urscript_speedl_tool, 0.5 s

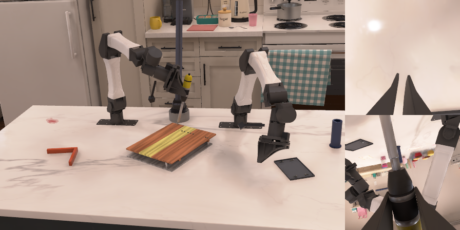R 9 644 1806, 90 42 -8, 9 0 100, 32. L 274 811 1501, -22 87 -43, 47 48 74, 11. Camera 1634, -2 38 93, 100 6 0

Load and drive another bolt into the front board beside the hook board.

speedl(in_tool([0.031, 0.057, 0.020, 0.00, 0.07, 0.00]), a=5) # right
rq_move(162) # right
speedl(in_tool([-0.065, 0.091, -0.018, -0.36, -0.15, -0.57]), a=5) # left
rq_move(218) # left
